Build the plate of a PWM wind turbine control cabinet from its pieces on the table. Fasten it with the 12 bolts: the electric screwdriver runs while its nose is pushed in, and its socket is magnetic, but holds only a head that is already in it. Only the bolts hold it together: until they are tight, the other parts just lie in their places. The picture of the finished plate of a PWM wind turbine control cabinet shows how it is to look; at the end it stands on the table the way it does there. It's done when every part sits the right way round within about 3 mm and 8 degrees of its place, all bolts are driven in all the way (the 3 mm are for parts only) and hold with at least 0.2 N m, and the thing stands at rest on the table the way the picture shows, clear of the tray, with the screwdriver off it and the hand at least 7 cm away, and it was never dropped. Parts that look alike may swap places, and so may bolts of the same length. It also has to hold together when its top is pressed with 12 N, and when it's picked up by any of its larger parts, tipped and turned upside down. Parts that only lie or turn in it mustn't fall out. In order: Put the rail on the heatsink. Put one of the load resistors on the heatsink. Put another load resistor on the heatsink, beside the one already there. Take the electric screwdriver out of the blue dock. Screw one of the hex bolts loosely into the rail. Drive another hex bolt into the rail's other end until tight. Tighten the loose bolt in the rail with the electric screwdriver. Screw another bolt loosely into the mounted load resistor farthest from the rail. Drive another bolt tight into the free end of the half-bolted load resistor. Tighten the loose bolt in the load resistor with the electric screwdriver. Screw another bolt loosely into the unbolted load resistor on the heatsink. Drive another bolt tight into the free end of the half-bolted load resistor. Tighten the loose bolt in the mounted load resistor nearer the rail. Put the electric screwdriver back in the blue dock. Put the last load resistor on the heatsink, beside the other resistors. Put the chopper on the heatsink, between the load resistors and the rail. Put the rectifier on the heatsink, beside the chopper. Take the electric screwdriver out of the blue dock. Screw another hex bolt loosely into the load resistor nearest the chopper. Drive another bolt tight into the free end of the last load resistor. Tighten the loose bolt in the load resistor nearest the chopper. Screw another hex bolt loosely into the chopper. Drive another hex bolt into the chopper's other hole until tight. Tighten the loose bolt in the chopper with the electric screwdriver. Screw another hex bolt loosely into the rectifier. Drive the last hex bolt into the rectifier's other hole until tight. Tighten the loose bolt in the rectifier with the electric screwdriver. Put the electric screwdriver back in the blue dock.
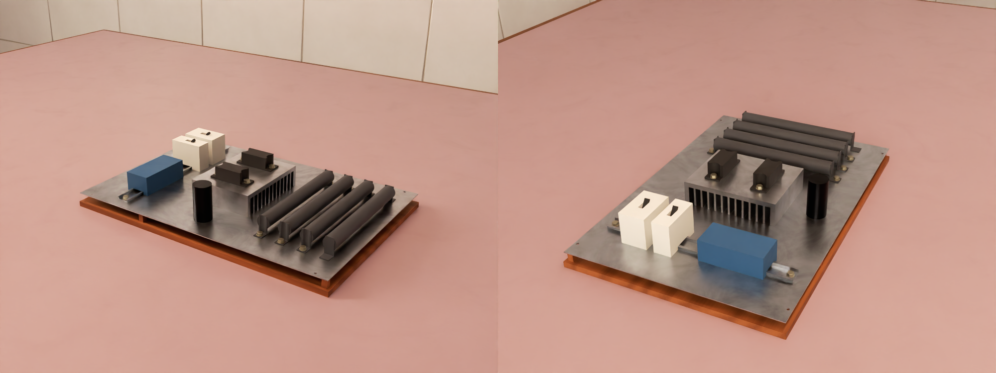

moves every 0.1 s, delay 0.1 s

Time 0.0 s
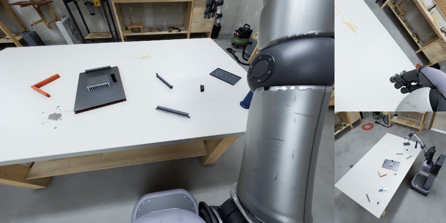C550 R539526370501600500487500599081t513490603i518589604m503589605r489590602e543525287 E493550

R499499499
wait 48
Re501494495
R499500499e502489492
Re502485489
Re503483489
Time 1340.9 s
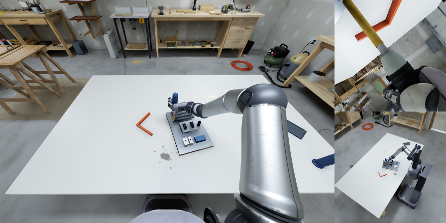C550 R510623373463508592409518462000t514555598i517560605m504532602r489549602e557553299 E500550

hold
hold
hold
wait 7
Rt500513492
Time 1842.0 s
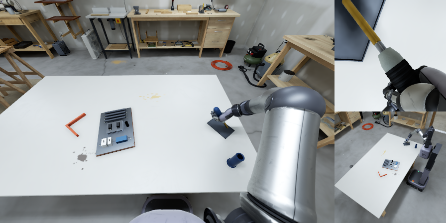C550 R572636359457544579452563439000t514555598i518560605m504532602r490544600e570551293 E500550

R487504487499477489500
R487504488500477488500t501513492
R487503488502477489500t501514491
R487503488504477489500e488495502
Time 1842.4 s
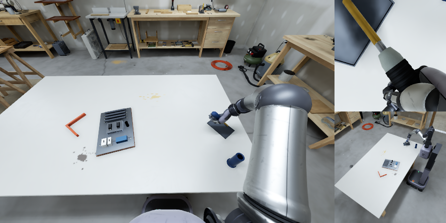C550 R568638355444550566476567429000t514554599i518560605m504532602r490544600e565551295 E500550

R487503488505477489500t501512493
R486503488505476489500
R487503489505476489500
R487503489505477490500t501513492
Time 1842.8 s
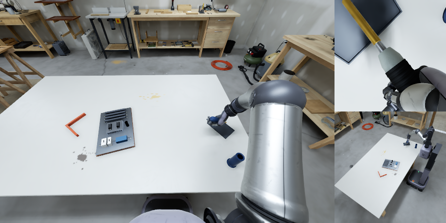C550 R564639352435554553503572430000t514554599i518560605m504532602r490544600e560549296 E500550

R487503489506477490500
R488505489506478490500
R489508491505479491500e481499503
R492514493505482492500
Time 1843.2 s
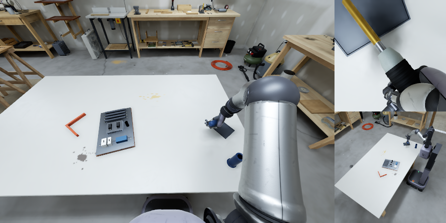C550 R560641348429558540527575439000t514555599i518560605m504532602r490544600e556546296 E500550

R495520496505485493500
R498524497505487495500t500512493
R499526498504488496500
R500523498504490496500
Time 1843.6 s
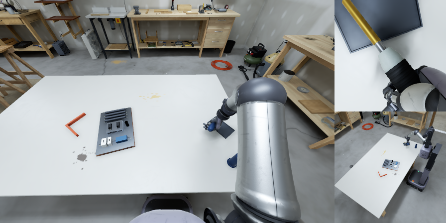C550 R559648347427561530542575449000t514554599i518560605m504532602r490544600e553548298 E500550

R499519499503492497500t501513492
R500512499
R500507500501497498500
hold
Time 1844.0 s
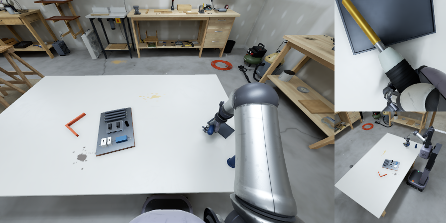C550 R559654347426562526548576455000t514554599i517560605m504532602r490544600e553553300 E500550

hold
hold
hold
R499498499
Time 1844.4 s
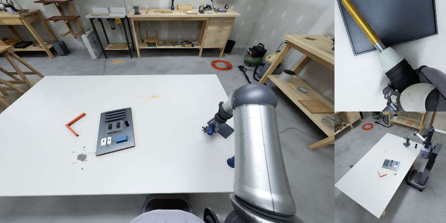C550 R559655347426562525549575456000t514555599i517560605m504532602r490544600e553554300 E500550

hold
hold
hold
hold
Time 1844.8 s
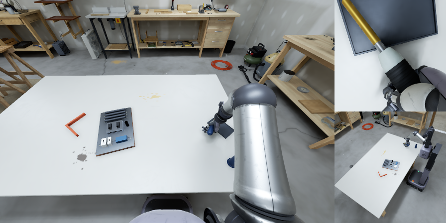C550 R559655347426563525549575456000t514555599i517560605m504532602r490544600e553554300 E500550

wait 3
R499499500501500500500
R499500501502500499500
R499501502
R499502503502501498500
R499502503
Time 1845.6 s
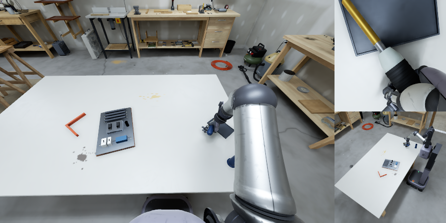C550 R558655347426562526549576457000t514555599i517560605m504532602r490544600e553554300 E500550

R498502502
hold
hold
hold
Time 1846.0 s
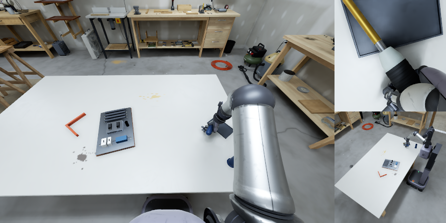C550 R558656348427563528549576457000t514555599i517560605m504532602r490544600e553555301 E500550

hold
R499499499500499500500
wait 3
R500498500
R501498501
R503499502
hold
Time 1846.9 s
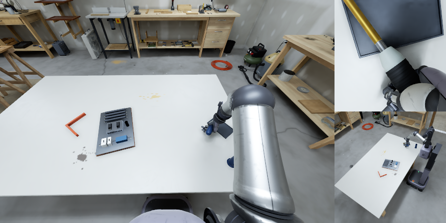C550 R559656349427563527549576458000t514555599i517560605m504532602r490544600e553555301 E500550

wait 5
Ri500494499
R498498500
R497499499
R496499498503501503500
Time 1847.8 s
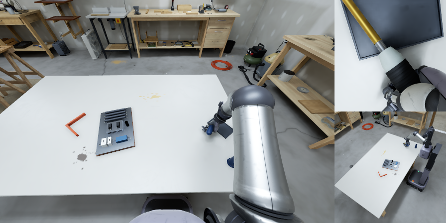C550 R559656349427563528549576458000t514555599i518560605m504532602r490544600e553556301 E500550

R495498499507504507500
R497497500508505509500
R500497501506503507500
R502498501
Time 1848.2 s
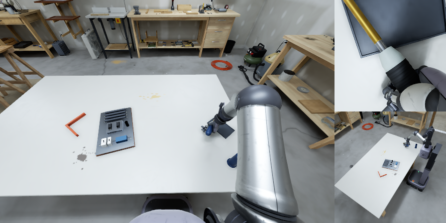C550 R558656349425557533543581460000t514555599i518560605m504532602r490544600e557554300 E500550

R501498501
hold
hold
hold
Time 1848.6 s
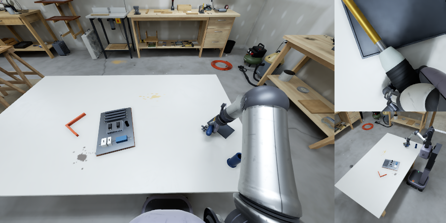C550 R559656350423553536540583462000t514555599i518560605m504532602r490544600e559555299 E500550

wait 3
R498499499
R496499498500500500500
R495498499503502504500
R495497500507504509500
R499496501508504510500
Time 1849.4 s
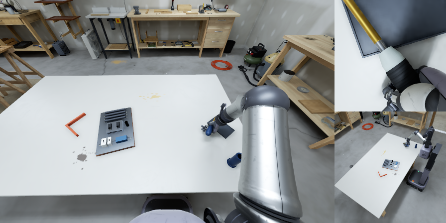C550 R558656349423552537539584462000t514555599i518560605m504532602r490544600e560554299 E500550

R502497502
R503497501
R501498501
hold
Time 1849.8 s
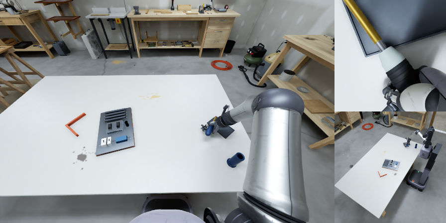C550 R558655350420543543530590467000t514555599i518560605m504532602r490544600e566555297 E500550

hold
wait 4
R498499499
R497499498500500501500
R496498498504502505500
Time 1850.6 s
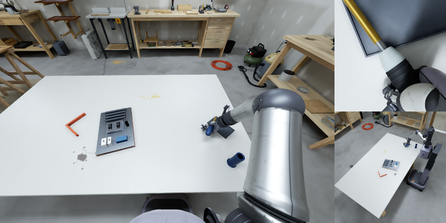C550 R558655350420542543530590467000t514555599i518560605m504532602r490544600e566555297 E500550

R497497499507504510500
R500496500507504509500
R502496502
hold
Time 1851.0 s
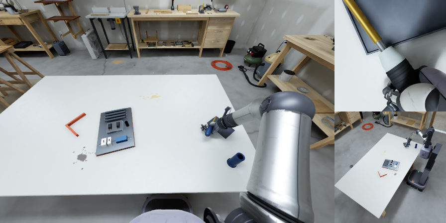C550 R557654350419533548522593471000t514555599i518560605m504532602r490544600e572556294 E500550

hold
R500499500
hold
hold
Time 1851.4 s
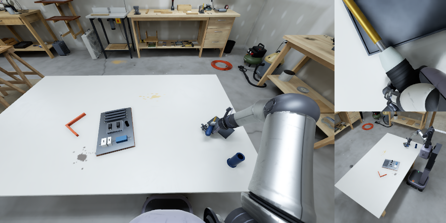C550 R558654351419531550519594473000t514555599i518560605m504532602r490544600e573556294 E500550

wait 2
R499499500
R498499498
R497498498501500502500
R497497498505502507500
R499495499507504510500
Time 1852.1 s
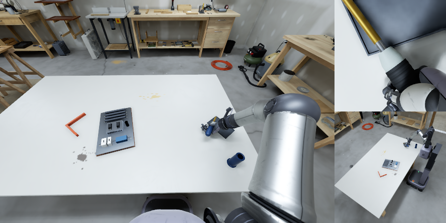C550 R558654351419531550519594473000t514555599i518560605m504532602r490544600e573556294 E500550

R502496500506504509500
R503497501
hold
Rm501495497
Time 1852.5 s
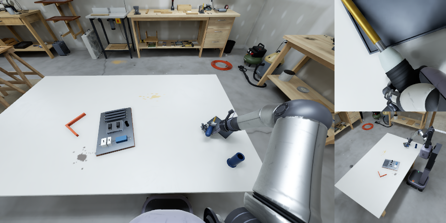C550 R558653351419520555509597479000t514555599i518560605m504532602r490544600e579558291 E500550

hold
R500499500
hold
Ri499494499
hold
R498499499
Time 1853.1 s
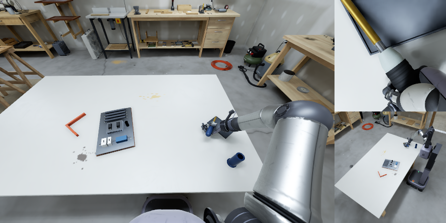C550 R559653351419519555508597479000t513555598i517560605m504532602r490544600e580559291 E500550

R497498498
R497497499502501504500
R498495499505503509500m501496498
R500495500506504510500
R502496502
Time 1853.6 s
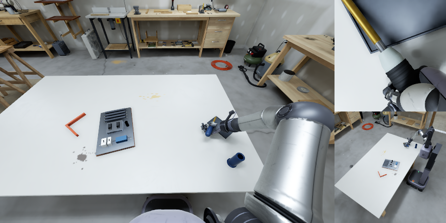C550 R558652351419515557505598481000t513555598i517560605m504532602r490544600e581559289 E500550

R502498502
R501499502501501501500
hold
hold
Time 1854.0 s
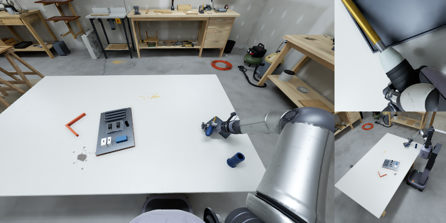C550 R559651352420508559498599485000t513555598i517560605m504532602r490544600e584561288 E500550

hold
R500499500500499500500t502512492
hold
Rm501496497
Rt502511494
hold
R498499500
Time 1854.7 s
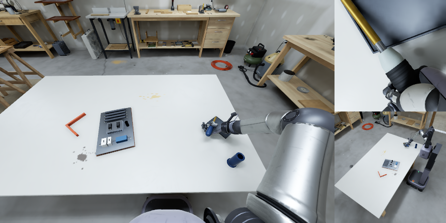C550 R559651352420507560497599485000t513555598i517560605m504532601r490544600e585562288 E500550

R497499499500500500500t503513492
R497497499503502505500t503514491m500497499
R498495500506504510500
R500495500506504510500t502512492
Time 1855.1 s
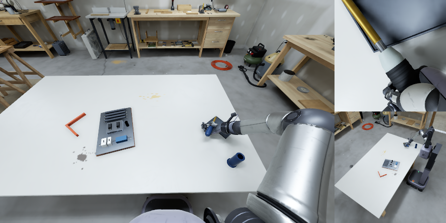C550 R558651352421504561495599487000t514555598i517560605m504532602r490544600e585562287 E500550

R503496501t502511493m501495497
hold
R501498501
Rt502511494
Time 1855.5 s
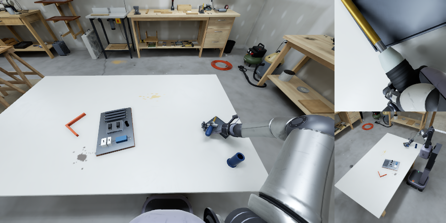C550 R559650352423495563487599491000t514556598i517560605m504532601r490544600e589565285 E500550

Rm500497498
Rt502512493
Rt502514491
hold
R499499500t502513492
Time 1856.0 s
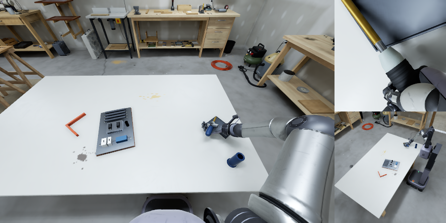C550 R559650352423495563487599492000t514555598i517560605m504532601r490544600e589565285 E500550

R498499499t502512493m501496498
R497499498502500502500
R498497499505503508500
R500496499507504511500t502513492
R502496501
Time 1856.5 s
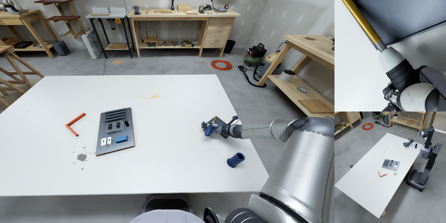C550 R559649352424490564482598495000t514554599i517560605m504532602r490544600e590566284 E500550

R503497502
R502497501501501502500
hold
hold
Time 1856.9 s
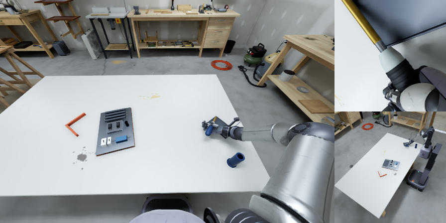C550 R560649352427483566476597499000t514555598i517560605m504532602r490544600e592569283 E500550

R499499500
R499499500
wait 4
R499498499
R498496497
R498493495
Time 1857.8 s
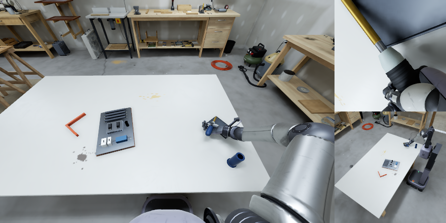C550 R560648353427482566476597499000t514555598i517560605m504532602r490544600e592570282 E500550

R498487493
R498482492
R498481493
R498485494
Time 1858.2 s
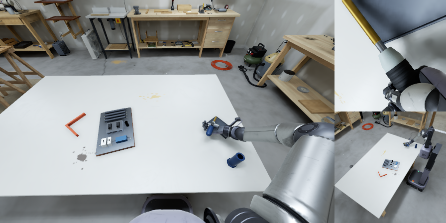C550 R560646351427482566476597499000t514555598i517560605m504532602r490544600e593567280 E500550

R498489497e504493493
R499492498499500500500
R499488500497503500500
R499483500494506500500
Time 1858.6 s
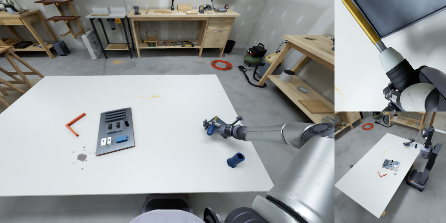C550 R560642350427482566476597499000t514555598i517560605m504532602r490544600e594564278 E500550

R500477501490509501500
R502474501487512503500
R505477503485515504500
R507483505483516505500
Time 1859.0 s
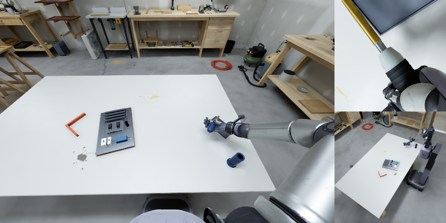C550 R560636350433488573474596492000t514555598i517560605m504532602r490544600e594557276 E500550

R509489506483517506500m500497499
R510492507483517507500
R511493507483517507500m501496498
R511494506482518507500m501495497
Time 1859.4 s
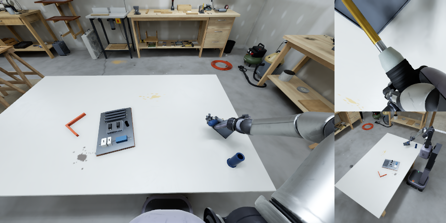C550 R563632353448498585465592481000t514555598i517560605m504533602r490544600e591550276 E500550

R511493507483518507500
R511493507483518508500
R511493508484517509500m501496498
R511494508485517511500
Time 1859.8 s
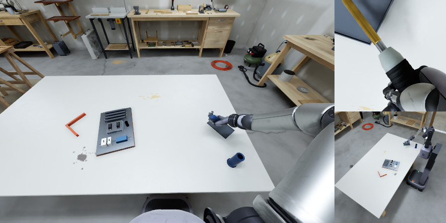C550 R568631355465511593453584472000t514555598i517560605m504532602r490544600e585544278 E500550

R511494508486517512500
R511495507487517513500
R511494508488517514500m501496497
R511494507488517514500
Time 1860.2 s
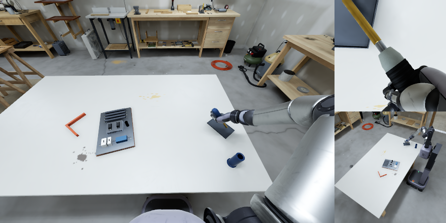C550 R572630358481523595437572470000t514555598i517560605m504532602r490544600e581542280 E500550

R512494508488517514500
R511494508488517514500
R511494508488517514500
R511494507488516514500m500497499
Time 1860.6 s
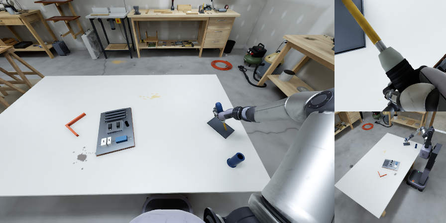C550 R577629361494533594422557475000t514555598i517560605m504532601r490544600e578542283 E500550

R509494506490514512500
R507495505492512510500e499502502
R505497503495508506500m501496497
R503497502497505504500m501495497
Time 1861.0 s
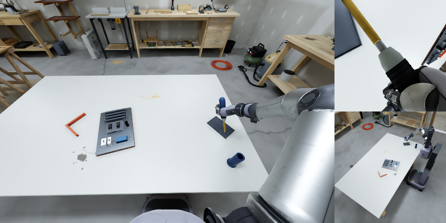C550 R580628363504544590411543483000t514555598i517560605m504533602r490544600e576542284 E500550

R501498500
Rm500497498
hold
hold
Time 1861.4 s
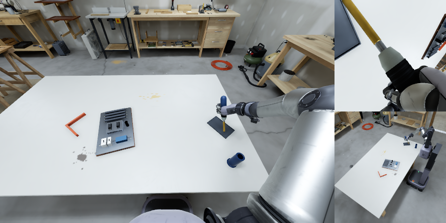C550 R581628363506546589409539486000t514555598i517560605m504532602r490544600e577542284 E500550

Rm501496498
hold
hold
hold
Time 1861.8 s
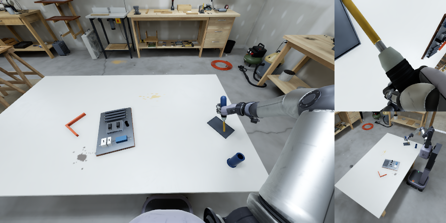C550 R581628363506546589409539486000t514555598i517560605m504532601r490544600e577542284 E500550

Rm500497499
hold
Rm501497498
Rt502512493m501495497
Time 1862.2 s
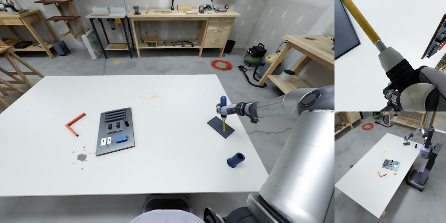C550 R581628363506546589409539486000t514555598i517560605m504533602r490544600e577542284 E500550

hold
Rm501496498
Rt502513492 B500501500
B499505500
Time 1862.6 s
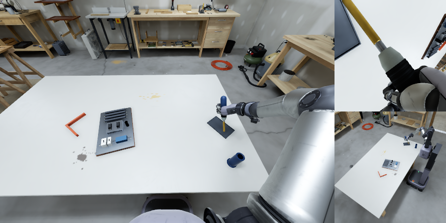C550 R581628363506546589409539486000t514554599i517560605m504532602r490544600e577542284 E500550

B497512500
B496520500
B494528500
B493535500
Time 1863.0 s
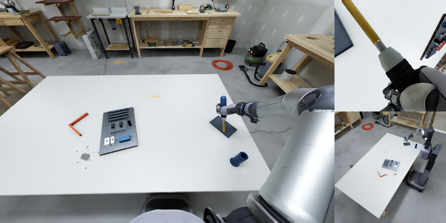C550 R581628363506546589409539486000t514555598i517560605m504532602r490544600e577542284 E500550

B491541500
B490547501
Rt502512493 B489553501
B488558500
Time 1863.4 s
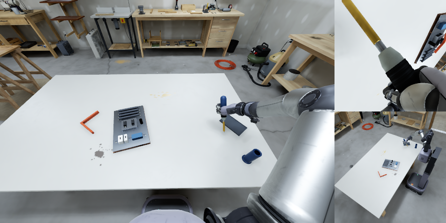C550 R581628363506546589409539486000t514555598i517560605m504532602r490544600e579542285 E500550

B487561500
Rt502513492i500494499 B487564500
B486567500
B486569500
